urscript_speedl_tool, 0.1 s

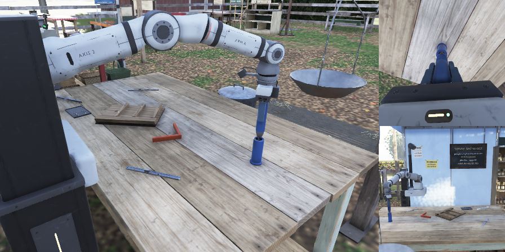R 260 381 869, -1 100 -1, 38 1 92, 32. Base. Camera 578, 0 44 90, 100 0 0

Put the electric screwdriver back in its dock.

speedl(in_tool([-0.005, 0.003, 0.045, 0.00, 0.00, 0.00]), a=5)
rq_move(255)
set_base([0.000, 0.000, 0.00])
